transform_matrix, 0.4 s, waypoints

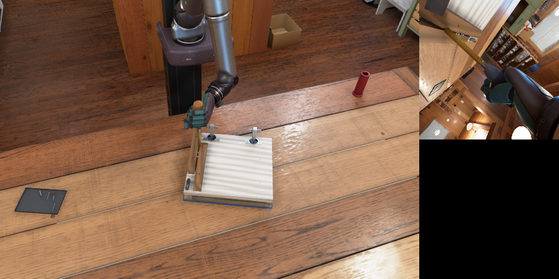R 498 -154 217, 0 -100 -6, 97 1 -23, 0, tips 35 63 103, 20 37 69, 5 35 70, -9 28 69, -21 27 69. Base. Camera 1362 -338 1087, -64 21 -74, 31 95 1
matrix: -0.227 0.974 -0.001 0.498 0.061 0.013 -0.998 -0.154 -0.972 -0.226 -0.062 0.217; gripper: 0.000; thumb: 0.035 0.063 0.103; index: 0.020 0.037 0.069; middle: 0.005 0.035 0.070; ring: -0.009 0.028 0.069; little: -0.021 0.027 0.069
base: 0.000 0.000 0.000

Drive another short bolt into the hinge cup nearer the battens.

matrix: -0.226 0.974 -0.001 0.498 0.059 0.012 -0.998 -0.153 -0.972 -0.226 -0.060 0.230; thumb: 0.034 0.065 0.102; index: 0.021 0.044 0.056; middle: 0.004 0.043 0.056; ring: -0.011 0.042 0.050; little: -0.023 0.041 0.047
